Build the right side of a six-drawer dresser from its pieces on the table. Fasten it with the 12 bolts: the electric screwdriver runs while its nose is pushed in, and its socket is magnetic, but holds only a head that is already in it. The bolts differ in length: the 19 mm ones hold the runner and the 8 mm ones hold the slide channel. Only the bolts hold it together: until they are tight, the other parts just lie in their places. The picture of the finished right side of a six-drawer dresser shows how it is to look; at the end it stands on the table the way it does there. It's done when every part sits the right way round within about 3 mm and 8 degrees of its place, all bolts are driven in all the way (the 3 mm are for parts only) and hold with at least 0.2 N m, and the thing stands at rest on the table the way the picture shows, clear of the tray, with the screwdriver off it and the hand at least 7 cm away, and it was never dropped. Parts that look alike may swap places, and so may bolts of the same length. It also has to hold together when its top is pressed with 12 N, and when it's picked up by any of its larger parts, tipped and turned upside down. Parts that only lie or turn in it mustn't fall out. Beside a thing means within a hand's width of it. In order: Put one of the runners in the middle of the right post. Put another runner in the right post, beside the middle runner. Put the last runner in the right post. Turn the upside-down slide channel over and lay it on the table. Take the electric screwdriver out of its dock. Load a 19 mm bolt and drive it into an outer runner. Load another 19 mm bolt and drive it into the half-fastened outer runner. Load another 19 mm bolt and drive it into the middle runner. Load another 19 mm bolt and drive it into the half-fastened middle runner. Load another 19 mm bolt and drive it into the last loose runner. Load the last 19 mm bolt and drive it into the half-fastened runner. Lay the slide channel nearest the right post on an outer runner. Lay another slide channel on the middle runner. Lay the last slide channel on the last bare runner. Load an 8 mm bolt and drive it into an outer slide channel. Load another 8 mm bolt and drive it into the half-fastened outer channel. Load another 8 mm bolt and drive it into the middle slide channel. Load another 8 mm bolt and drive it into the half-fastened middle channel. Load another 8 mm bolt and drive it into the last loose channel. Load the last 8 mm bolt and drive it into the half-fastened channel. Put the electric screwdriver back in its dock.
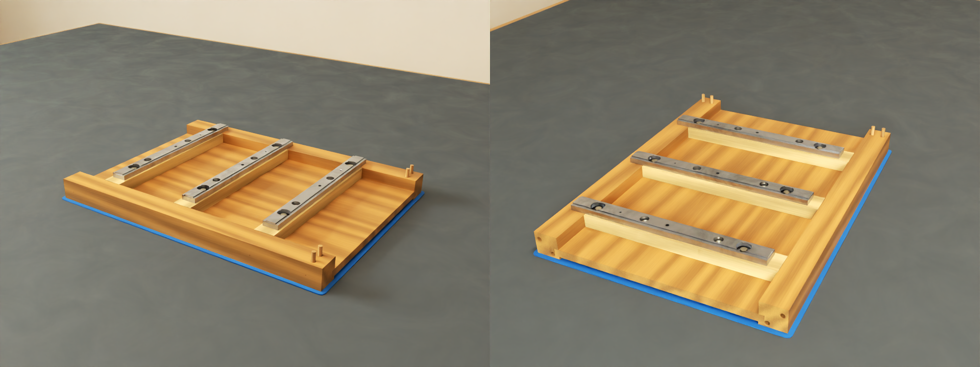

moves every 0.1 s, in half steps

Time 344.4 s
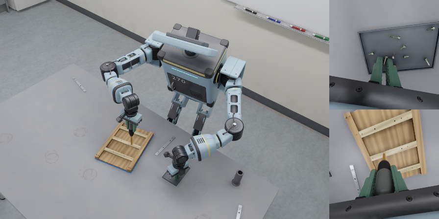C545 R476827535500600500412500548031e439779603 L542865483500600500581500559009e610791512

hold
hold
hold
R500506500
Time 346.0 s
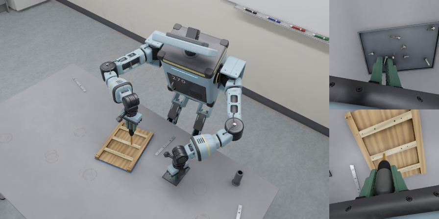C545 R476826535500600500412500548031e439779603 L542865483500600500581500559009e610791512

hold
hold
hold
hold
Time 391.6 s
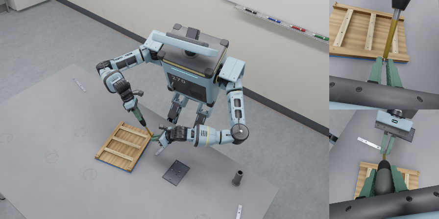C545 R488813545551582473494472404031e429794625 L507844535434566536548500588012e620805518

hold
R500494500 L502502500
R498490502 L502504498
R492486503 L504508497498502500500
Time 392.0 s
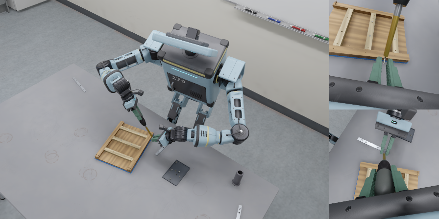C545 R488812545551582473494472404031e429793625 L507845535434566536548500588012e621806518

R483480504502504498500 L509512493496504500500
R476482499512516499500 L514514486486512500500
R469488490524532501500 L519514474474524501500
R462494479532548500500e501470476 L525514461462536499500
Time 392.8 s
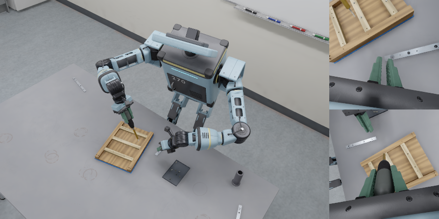C545 R472810536534592482432511427031e430784617 L518851519452583529585535539012e620799515

R454506466533572508500 L532512450456564497500
R454508466531574508500 L532514450458564495500
R454510466529576510500 L534516450463566493500
R456512468525576511500 L534512450465568492500
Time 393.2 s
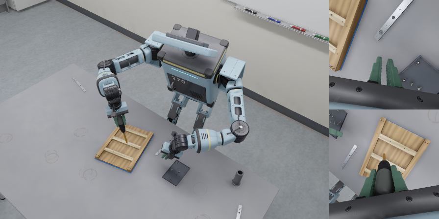C545 R462812529519598490404517479031e435779608 L525854508469592522592536482012e617795513

R458512467521576513500 L534512450469568490500
R458512467518574514500 L532512450473568491500
R460512469516570516500 L530512451475566489500
R467510474512558514500 L525510461481554490500
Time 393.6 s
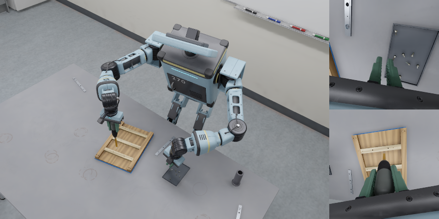C545 R453816522505600498406505534031e441776599 L532857497485598515572521434012e613792512

R478506483507540511500 L517506474489538493500
R487504492503522506500 L512502485495522495500
R496500498500508502500
L500500500
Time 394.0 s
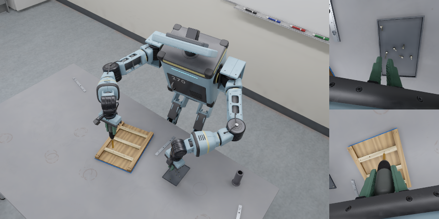C545 R450816520501600500412501548031e444775596 L534857494490599513563516424012e612791512

R500498500
hold
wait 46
R500506500
R500516500
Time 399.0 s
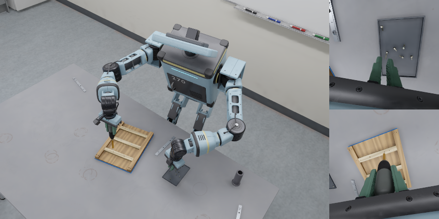C545 R450817520501600500412501548031e444775596 L534857495490599513563516424012e612791512

R500520502
R500514502
R500508500
hold
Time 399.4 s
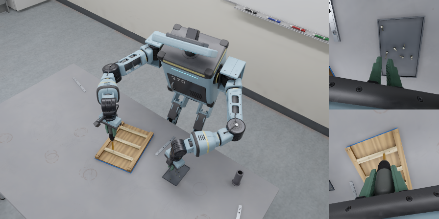C545 R450821520501600500412501548031e444777596 L534857495490599513563516424012e612791512

R500500500
R500500500
hold
R500500500
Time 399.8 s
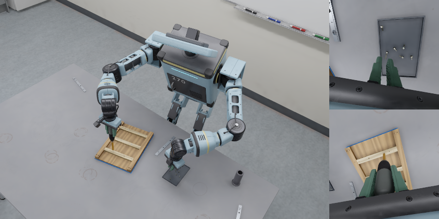C545 R450821520501600500412501548031e444777596 L534857494490599513563516424012e612791512

hold
R500500500
R502502500
R502504500
hold
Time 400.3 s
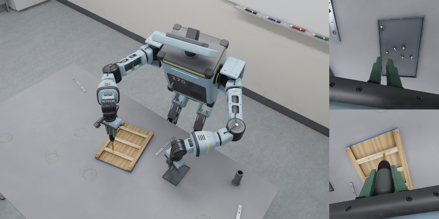C545 R450822520501600500412501548031e444778596 L534857495490599513563516424012e612791512

hold
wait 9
R500500500 L502504500
R500504500 L502508502
R500506502 L504510502
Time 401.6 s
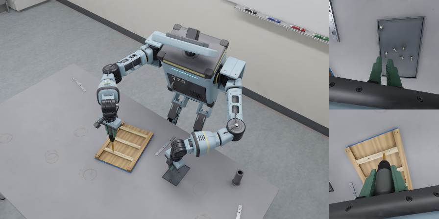C545 R450823520501600500412501548031e444778596 L534858495490599513563516424012e612791512

R500504502 L504510502
R500502500 L504510500
L502512500
R500500500 L502512500
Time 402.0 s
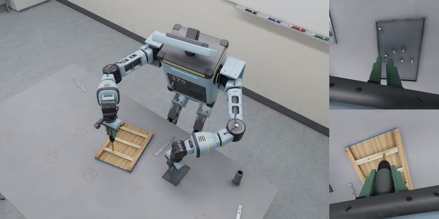C545 R450824520501600500412501548031e444778596 L534861495490599513563516424012e612793513

R500502500 L500512500
L500512500
R500500500 L500510500
L500508500
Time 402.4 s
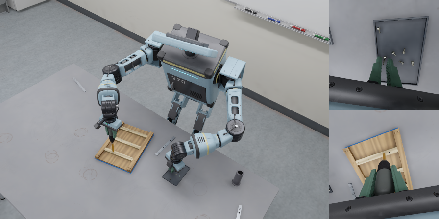C545 R450824520501600500412501548031e444779596 L535863495490599513563516424012e612794513

R500500500 L500506500
R500502500 L500504500
hold
R500504500 L500502500
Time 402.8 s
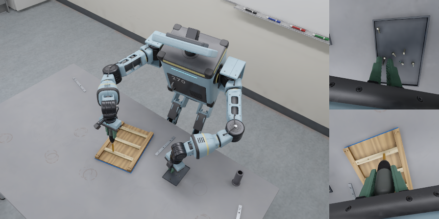C545 R450824520501600500412501548031e444779596 L534864495490599513563516424012e612794513

R500508500
R500512500 L500502500
R500512500 L500504500
hold
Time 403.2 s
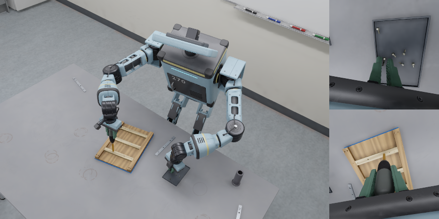C545 R450825520501600500412501548031e444779596 L535865495490599513563516424012e611794513

hold
hold
R500510500
hold
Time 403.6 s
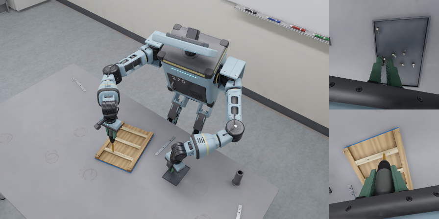C545 R450825520500600500412500548031e444779596 L535865495490599513563516424012e611794513

hold
hold
hold
hold
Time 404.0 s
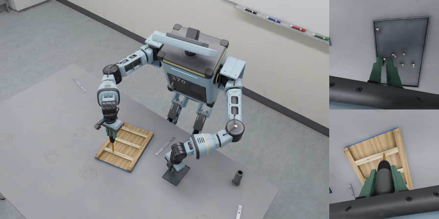C545 R450825520500600500412501548031e444779596 L535865495490599513563516424012e612794513

hold
R500510498
hold
hold
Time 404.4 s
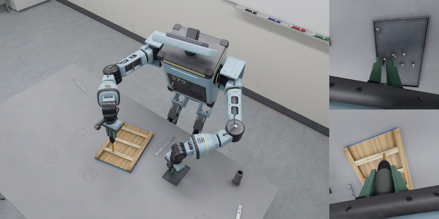C545 R450826520500600500412500548031e444779596 L535865495490599513563516424012e612794513

R500508500
hold
hold
R500510500
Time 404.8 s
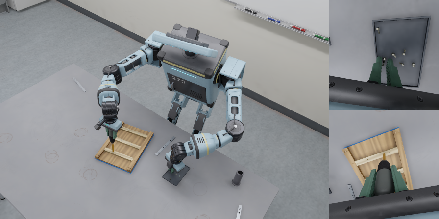C545 R450826520500600500412500548031e444779596 L535865495490599513563516424012e612794513

hold
hold
hold
R500510500
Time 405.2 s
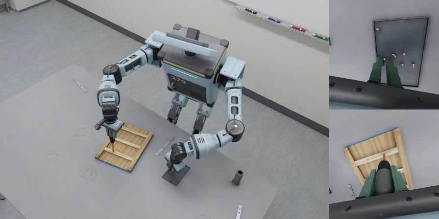C545 R450826520500600500412500548031e444780596 L535865495490599513563516424012e612794513

hold
hold
hold
hold
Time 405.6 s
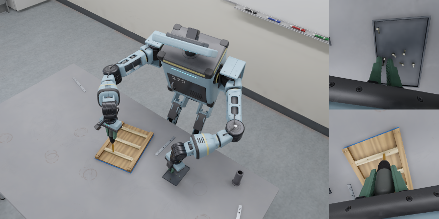C545 R450826520500600500412500548031e444780596 L535865495490599513563516424012e612794513

R498510500
hold
hold
hold
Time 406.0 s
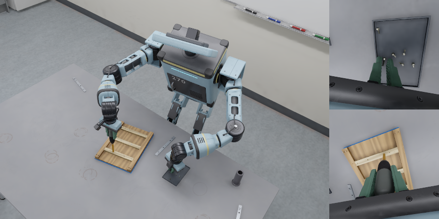C545 R450826520501600500412501548031e444780596 L535865495490599513563516424012e612794513

R500510500
hold
hold
hold
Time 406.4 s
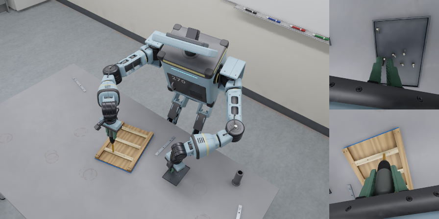C545 R450826520501600500412501548031e444780596 L535865495490599513563516424012e612794513

hold
hold
hold
R498510500
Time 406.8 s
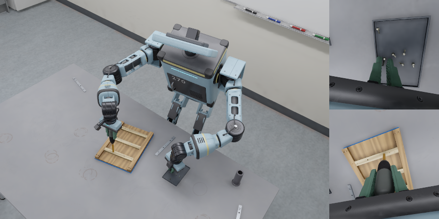C545 R450827520501600500412501548031e444780596 L535865495490599513563516424012e612794513

hold
R500510500
hold
hold
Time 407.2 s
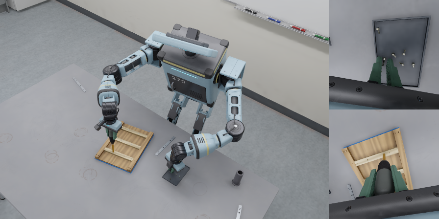C545 R450827520500600500412500547031e444780596 L535865495490599513563516424012e612794513

R498508500500502500500
hold
R500510500
hold
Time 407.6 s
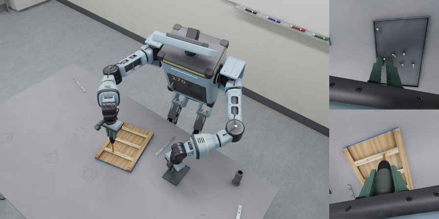C545 R450827520500600500412500548031e444780596 L535865495490599513563516424012e612794513

hold
R498510500
hold
hold
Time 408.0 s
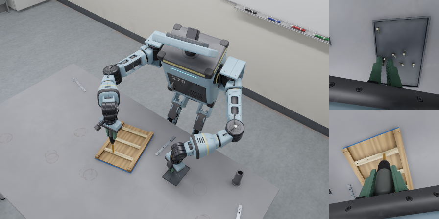C545 R450827520501600500412501548031e444780596 L535865495490599513563516424012e612794513

hold
hold
R500504500
R498500500
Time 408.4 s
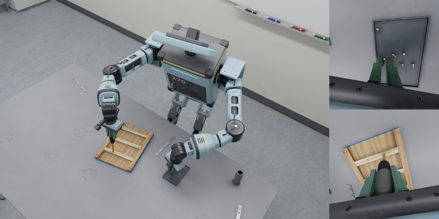C545 R450826520500600500412500548031e444780596 L535865495490599513563516424012e612794513

R498502500
hold
hold
hold
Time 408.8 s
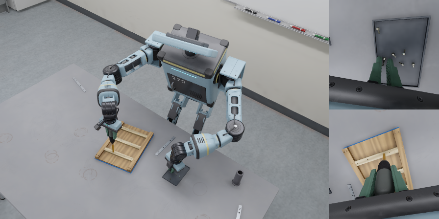C545 R450826520501600500412501548031e444780596 L535865495490599513563516424012e612794513

hold
L500502500
hold
hold
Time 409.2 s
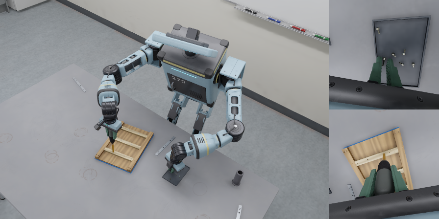C545 R450826520501600500412501548031e444780596 L535865495490599513563516424012e612794513

hold
hold
hold
hold
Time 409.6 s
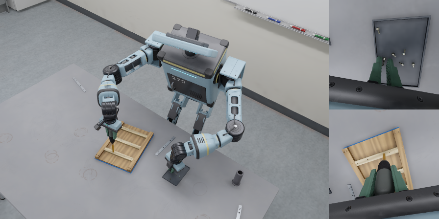C545 R450826520501600500412501548031e444780596 L535865495490599513563516424012e612794513

hold
L500502500500500500495
hold
hold
